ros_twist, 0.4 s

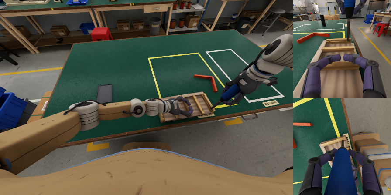R 343 -369 146, 2 1 -100, -98 17 -2, 24, tips 0 -19 146, 0 21 146. L 349 -246 51, 17 -95 -28, -98 -18 0, 3, tips 0 10 130, 0 -10 130. Base. Head 0 57. Camera 96 -2 531, 54 0 -84, 0 -100 0

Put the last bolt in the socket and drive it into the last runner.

right_twist: {linear: {x: 0.002, y: 0.001, z: -0.002}, angular: {x: 0.00, y: 0.00, z: 0.00}}
right_gripper: {position: 0.009}
right_thumb: {thumb_x: 0.000, thumb_y: 0.000, thumb_z: 0.000}
right_index: {index_x: 0.000, index_y: 0.000, index_z: 0.000}
left_twist: {linear: {x: 0.000, y: 0.000, z: 0.000}, angular: {x: 0.00, y: 0.00, z: 0.00}}
left_gripper: {position: 0.004}
left_thumb: {thumb_x: 0.000, thumb_y: 0.000, thumb_z: 0.000}
left_index: {index_x: 0.000, index_y: 0.000, index_z: 0.000}
cmd_vel: {linear: {x: 0.000, y: 0.000}, angular: {z: 0.000}}
head: {pan: 0.00, tilt: 0.00}
